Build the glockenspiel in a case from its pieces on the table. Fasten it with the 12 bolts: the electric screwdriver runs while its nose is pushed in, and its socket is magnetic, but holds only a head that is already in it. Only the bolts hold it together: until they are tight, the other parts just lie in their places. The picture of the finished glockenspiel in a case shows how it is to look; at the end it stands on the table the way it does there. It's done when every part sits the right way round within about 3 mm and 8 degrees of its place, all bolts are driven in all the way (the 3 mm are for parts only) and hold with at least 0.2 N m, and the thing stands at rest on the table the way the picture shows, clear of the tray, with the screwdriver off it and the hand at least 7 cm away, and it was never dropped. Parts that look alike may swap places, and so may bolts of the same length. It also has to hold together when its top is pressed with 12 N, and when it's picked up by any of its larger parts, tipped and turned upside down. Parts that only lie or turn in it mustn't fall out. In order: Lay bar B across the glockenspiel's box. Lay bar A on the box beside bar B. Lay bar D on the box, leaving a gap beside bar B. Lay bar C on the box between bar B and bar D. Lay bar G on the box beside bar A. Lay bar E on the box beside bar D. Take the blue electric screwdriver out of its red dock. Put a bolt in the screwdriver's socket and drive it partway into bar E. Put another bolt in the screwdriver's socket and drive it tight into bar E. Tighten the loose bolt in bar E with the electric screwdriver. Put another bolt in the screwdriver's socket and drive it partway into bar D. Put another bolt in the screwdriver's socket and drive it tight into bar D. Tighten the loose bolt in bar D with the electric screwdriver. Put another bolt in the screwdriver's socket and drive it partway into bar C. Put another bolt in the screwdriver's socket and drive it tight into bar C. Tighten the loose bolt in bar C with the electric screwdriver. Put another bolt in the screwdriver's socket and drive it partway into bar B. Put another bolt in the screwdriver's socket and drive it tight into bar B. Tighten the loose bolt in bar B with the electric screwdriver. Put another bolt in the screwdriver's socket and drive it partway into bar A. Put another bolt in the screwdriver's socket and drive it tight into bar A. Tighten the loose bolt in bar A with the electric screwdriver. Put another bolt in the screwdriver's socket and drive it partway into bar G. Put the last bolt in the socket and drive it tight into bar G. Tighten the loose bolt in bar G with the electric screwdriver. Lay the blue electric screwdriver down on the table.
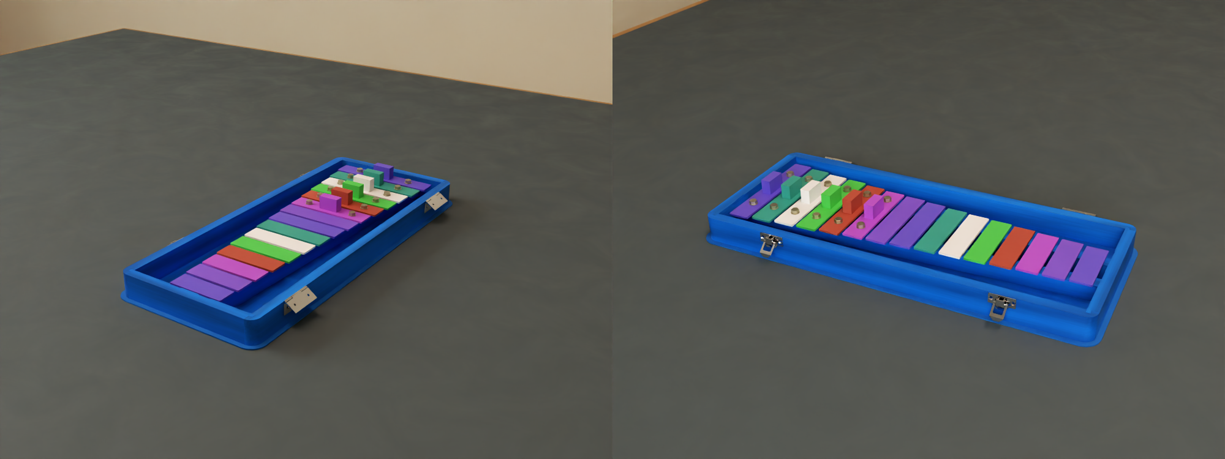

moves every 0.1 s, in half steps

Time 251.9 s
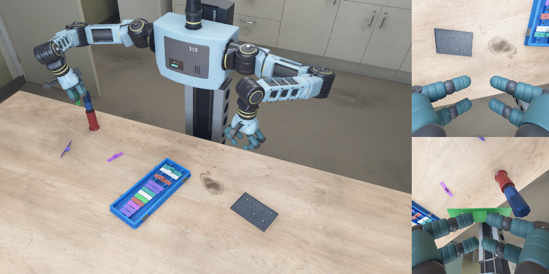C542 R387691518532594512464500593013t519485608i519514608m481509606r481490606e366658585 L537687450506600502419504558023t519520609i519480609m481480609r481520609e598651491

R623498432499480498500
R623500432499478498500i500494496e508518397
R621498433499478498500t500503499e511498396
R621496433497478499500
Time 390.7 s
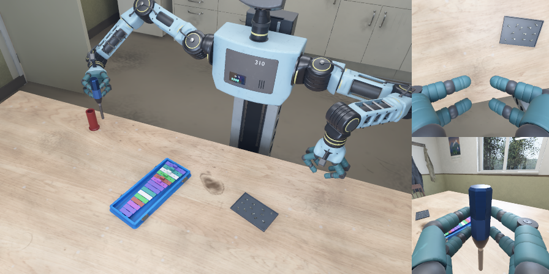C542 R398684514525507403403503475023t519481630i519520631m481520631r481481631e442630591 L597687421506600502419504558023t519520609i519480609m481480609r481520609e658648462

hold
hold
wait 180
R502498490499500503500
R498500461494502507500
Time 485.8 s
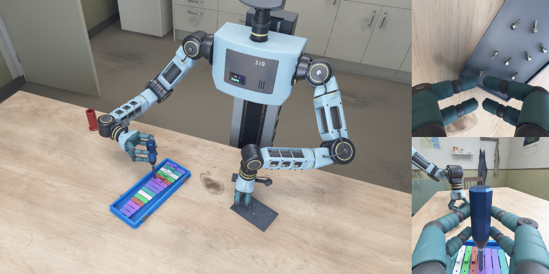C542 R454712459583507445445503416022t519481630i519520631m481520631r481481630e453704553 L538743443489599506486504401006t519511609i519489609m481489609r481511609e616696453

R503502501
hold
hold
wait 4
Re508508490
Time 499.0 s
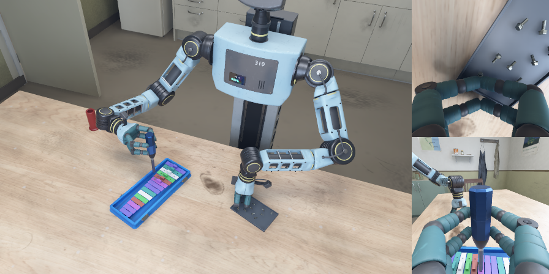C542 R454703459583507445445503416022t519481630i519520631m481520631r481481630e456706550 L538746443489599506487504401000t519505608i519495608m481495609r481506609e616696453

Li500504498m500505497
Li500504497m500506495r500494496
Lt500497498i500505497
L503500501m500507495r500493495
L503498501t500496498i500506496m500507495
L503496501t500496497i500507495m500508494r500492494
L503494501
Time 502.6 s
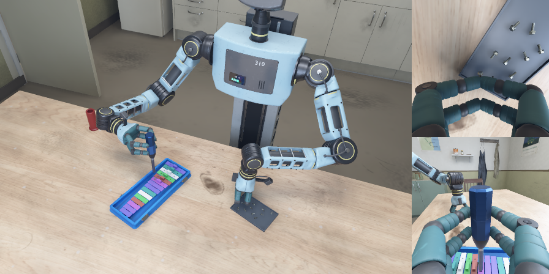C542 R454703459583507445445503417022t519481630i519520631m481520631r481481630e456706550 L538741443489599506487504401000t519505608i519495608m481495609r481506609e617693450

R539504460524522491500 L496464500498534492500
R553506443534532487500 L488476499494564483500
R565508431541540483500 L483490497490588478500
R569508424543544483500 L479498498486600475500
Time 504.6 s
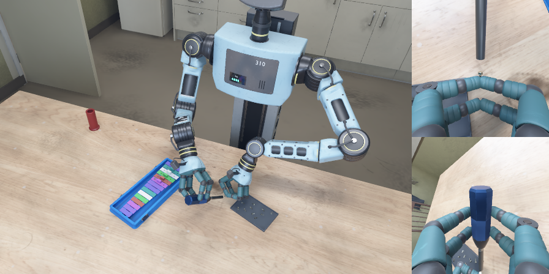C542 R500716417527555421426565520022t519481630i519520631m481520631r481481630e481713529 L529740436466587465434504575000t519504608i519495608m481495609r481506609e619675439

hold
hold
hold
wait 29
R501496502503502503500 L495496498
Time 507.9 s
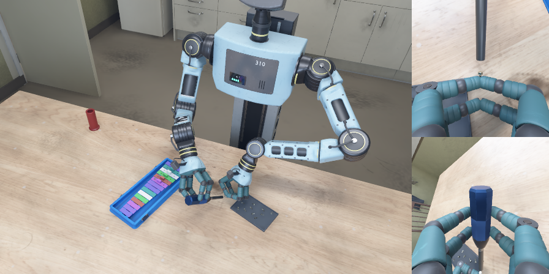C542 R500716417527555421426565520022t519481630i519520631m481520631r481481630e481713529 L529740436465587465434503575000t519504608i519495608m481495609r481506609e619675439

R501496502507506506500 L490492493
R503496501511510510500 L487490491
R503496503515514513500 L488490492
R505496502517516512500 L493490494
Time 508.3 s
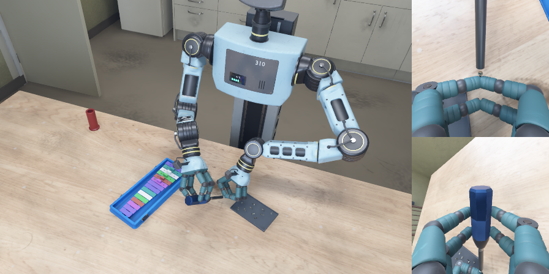C542 R501716417519562424424559528022t519481630i519520631m481520631r481481630e483712526 L527739434465587465434503575000t519504608i519495608m481495609r481506609e618675439

R503496503514514511500
R501494502510510508500
hold
hold
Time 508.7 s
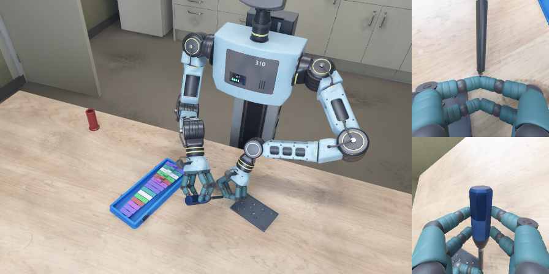C542 R501716416512567427423553536022t519481630i519520631m481520631r481481630e485711523 L527738434465587465434503575000t519504608i519495608m481495609r481506609e617674439

R501498502500500500500 L499500503
hold
hold
Re533504500 Le504518509
hold
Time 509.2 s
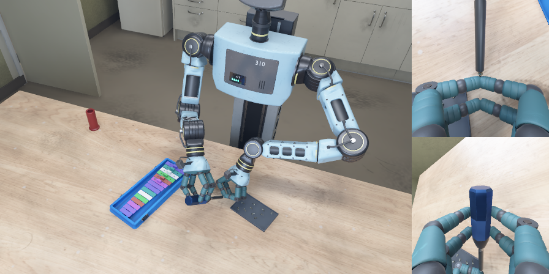C542 R501716416513567427423554535022t519481630i519520631m481520631r481481630e486711523 L527738434465587465434503575000t519504608i519495608m481495609r481506609e618675439

L501498502
hold
hold
hold
hold
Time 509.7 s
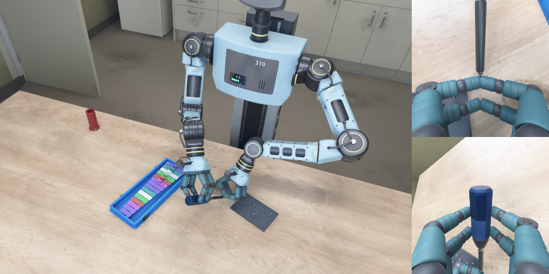C542 R501716416513567427423553536022t519481630i519520631m481520631r481481630e489712523 L527738434465587465434503575000t519504608i519495608m481495609r481506609e618677440

hold
L501498502
L500498500
L498496501
L498496501
L498496501
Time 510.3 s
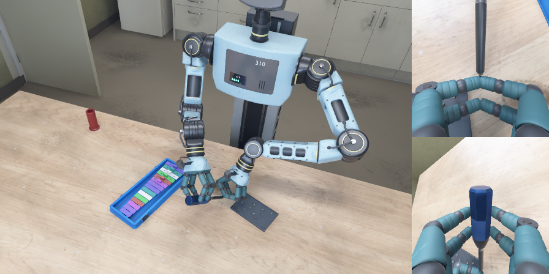C542 R501716416513567427423553536022t519481630i519520631m481520631r481481630e489712523 L527738433465587465434503575000t519504608i519495608m481495609r481506609e618677440

hold
L498498501
L498498501
L498496501
L498496501
hold
R500498504
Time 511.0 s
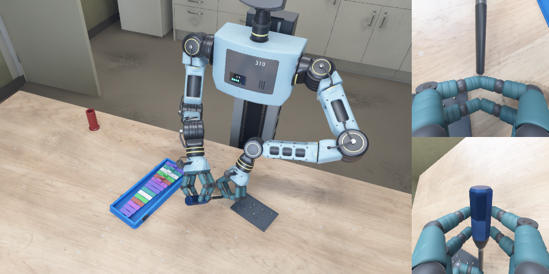C542 R501716416512567427423553536022t519481630i519520631m481520631r481481630e489712523 L527738433465587465434503575000t519504608i519495608m481495609r481506609e618677440

hold
hold
hold
Le507526515
hold
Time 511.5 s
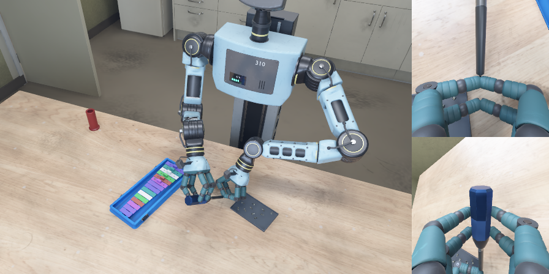C542 R501716416513567427423553536022t519481630i519520631m481520631r481481630e489712523 L526737433465587465434503575000t519504608i519495608m481495609r481506609e618677440

hold
hold
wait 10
L502500504
R499498503494494496500
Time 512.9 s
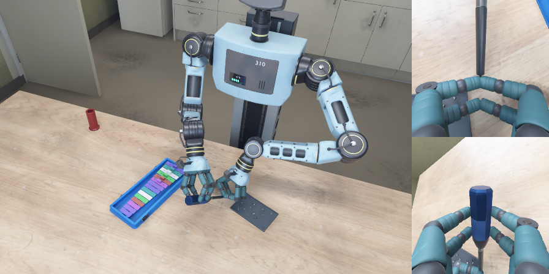C542 R501716416513567427423554536022t519481630i519520631m481520631r481481630e489712523 L526737433465587465434503575000t519504608i519495608m481495609r481506609e619680442

R497500503486486489500
R497498503483486488500
hold
hold
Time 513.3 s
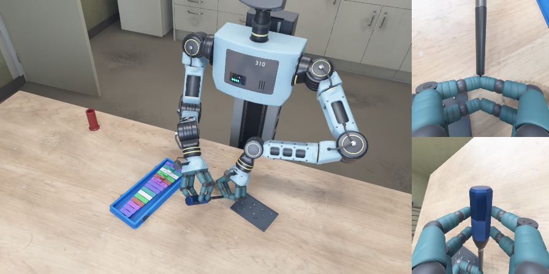C542 R501716417521561423424560527022t519481629i519520631m481520631r481481630e488713526 L526737433465587465434503575000t519504608i519495608m481495609r481506609e619680442

hold
R499498503 L501500502
hold
L499498503
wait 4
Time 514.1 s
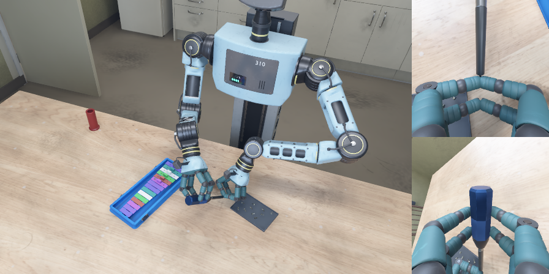C542 R501716417521560423425560526022t519481629i519520631m481520631r481481630e487713526 L526737433465587465434503575000t519504608i519495608m481495609r481506609e619680442

hold
Re553500495 Le503518512
hold
hold
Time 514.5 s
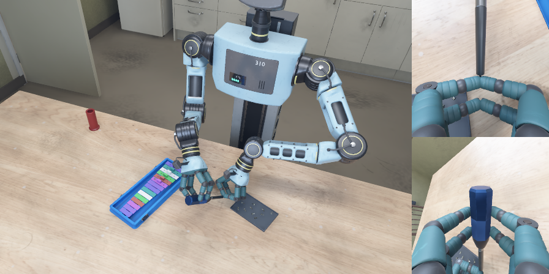C542 R501716417522560423425560526022t519481629i519520631m481520631r481481630e492713526 L526737433465587465434503575000t519504608i519495608m481495609r481506609e619681443

R501498502500500500500
hold
hold
hold
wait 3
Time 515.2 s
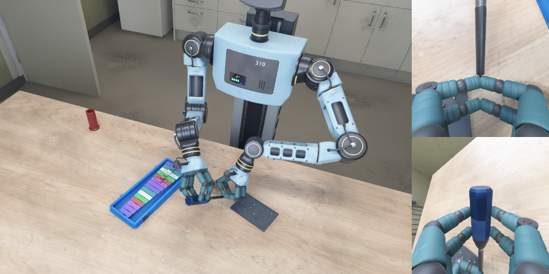C542 R501716416522560423425561526022t519481630i519520631m481520631r481481630e494713526 L526737433465587465434503575000t519504608i519495608m481495609r481506609e619682443

hold
hold
hold
L502500504
L503502503
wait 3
L501500502
L500498500
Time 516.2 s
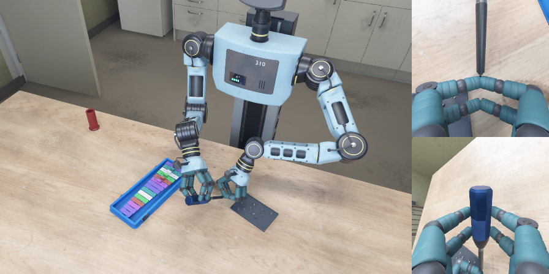C542 R501716416522560423425561526022t519481629i519520631m481520631r481481630e494713526 L527738433465587465434503575000t519504608i519495608m481495609r481506609e620682443

hold
L497496499
hold
hold
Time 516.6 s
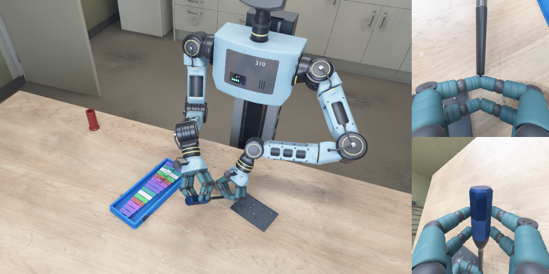C542 R501716416522560423425561526022t519481629i519520631m481520631r481481630e494713526 L527738433465587465434503575000t519504608i519495608m481495609r481506609e620682443

hold
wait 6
Le501518513
hold
hold
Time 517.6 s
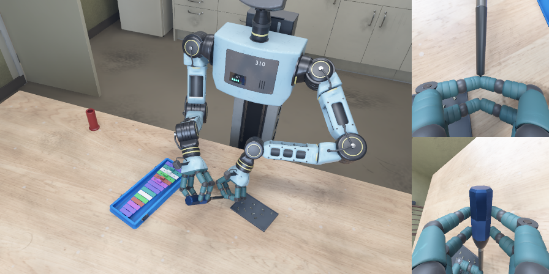C542 R501716416522560423425561526022t519481629i519520631m481520631r481481630e494713526 L527738433465587465434503575000t519504608i519495608m481495609r481506609e620684444

L500498500
hold
hold
hold
L499498503
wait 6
L498496501
hold
L498498501t500497498i500504497m500505496r500495496
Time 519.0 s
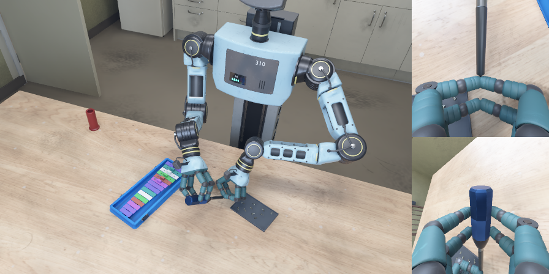C542 R501716416522560423425561526022t519481629i519520631m481520631r481481630e494713526 L526737433465587465434503575000t519504608i519495608m481495609r481506609e620684445

Lt500499500i500501500m500501500r500499500
Lt500502500i500498500m500498500r500502500
Lt500504500i500496500m500496500r500504500
Lt500507500i500493500m500494499r500505499
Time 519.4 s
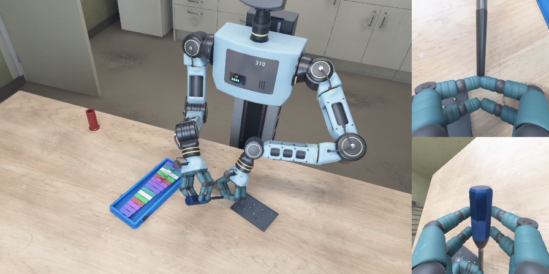C542 R501716416522560423425560526022t519481629i519520631m481520631r481481630e494713526 L526737433465587465434503575000t519506608i519494608m481492609r481508609e620684445

hold
Lt500504501i500496501r500503500
hold
hold
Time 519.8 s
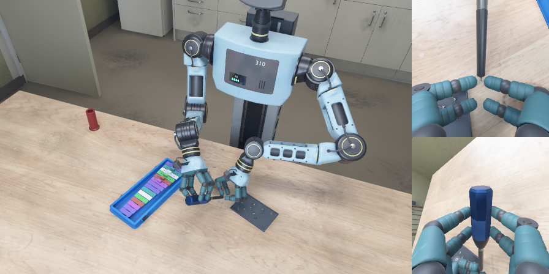C542 R501716416522560423425560526022t519481629i519520631m481520631r481481630e494713526 L526737433465587465434503575008t519512609i519488609m481488609r481512609e620684445

hold
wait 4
Le502514510
hold
hold
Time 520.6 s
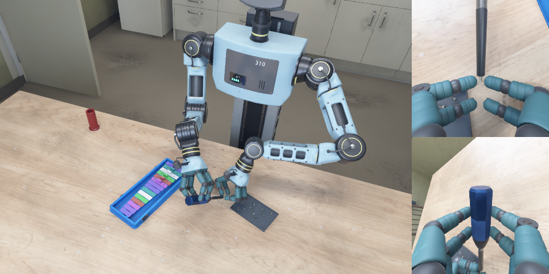C542 R501716416522560423425560526022t519481629i519520631m481520631r481481630e494713526 L526737433465587465434503575008t519512609i519488609m481488609r481512609e620685445

hold
hold
hold
hold
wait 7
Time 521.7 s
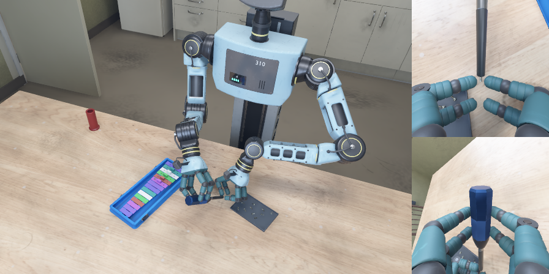C542 R501716416522560423425560526022t519481629i519520631m481520631r481481630e494713526 L526737433465587465434503575008t519512609i519488609m481488609r481512609e620686446

hold
R496494502 L503500503t500499500i500501500m500501500r500499500
R489480494 L518504510502506499500t500498498i500504498m500503498r500497498
R476468496496496500500 L532508512504520494500t500496497i500507496m500506496r500494496
R463464510485484505500 L545506501509546485500t500500501i500500501m500500501r500500501
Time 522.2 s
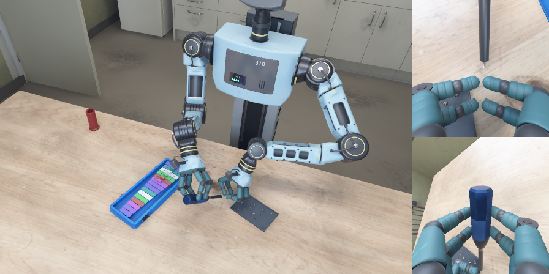C542 R498713416523559423424561524022t519481629i519520631m481520631r481481630e493712524 L529738433465588469439504579001t519510607i519492607m481491607r481509607e623685446

R451468533472472511500 L554502488511570477500t500501502i500498502m500499502
R444474555462460513500 L561498479513586472500
R441478567455454516500 L563494473512596468500
R439482572452452515500 L562494472507600468500i500499500
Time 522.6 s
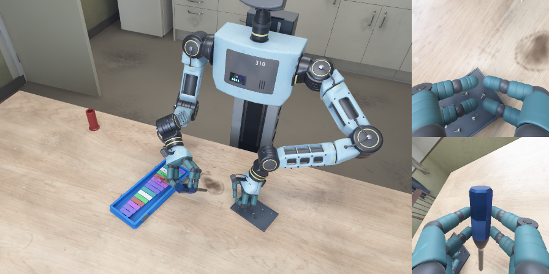C542 R489709424536545418418556494022t519481629i519520631m481520631r481481630e484714533 L538738429470595490483505598006t519511609i519489609m481489609r481511609e629675443

R439482574450452516500 L562492472502602466500
R439482574450450516500 L563494473498602466500
R439482574450450516500 L563496475493602466500
R439482574450450516500 L564496477489602466500
